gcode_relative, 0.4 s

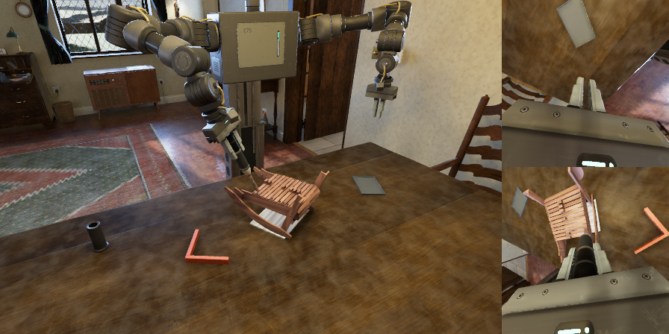R 552 -288 299, 6 40 -91, 51 -80 -32, 30. L 430 398 284, 0 0 -100, -92 -40 0, 9. Base. Camera 1287 -552 657, -81 34 -47, 40 92 -2

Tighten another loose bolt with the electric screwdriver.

T1 G91 G1 X32.2 Y58.2 Z11.4 A-14.2 B1.5 C-0.2 S0.0
T2 G91 G1 X0.0 Y0.0 Z0.0 A0.0 B0.0 C0.0 S9.3
